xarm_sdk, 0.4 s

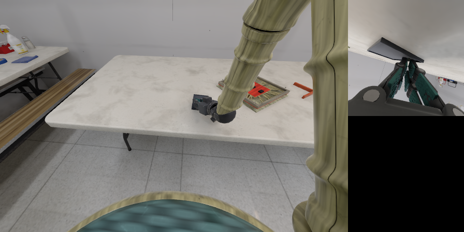R 721 -56 794, 79 43 -44, -47 88 0, 6. Base. Head 6 44. Camera 132 9 1258, 71 8 -70, 11 -99 0
arm.set_servo_cartesian([720.8, -56.3, 794.1, 180.0, 63.8, -151.7])
arm.set_gripper_position(45)
base.move(0.0, 0.0, 0.0)
head.move(6.2, 44.4)

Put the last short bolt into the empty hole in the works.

arm.set_servo_cartesian([723.1, -61.0, 832.9, 176.7, 59.7, -156.3])
arm.set_gripper_position(3)
base.move(-0.1, 0.0, 0.0)
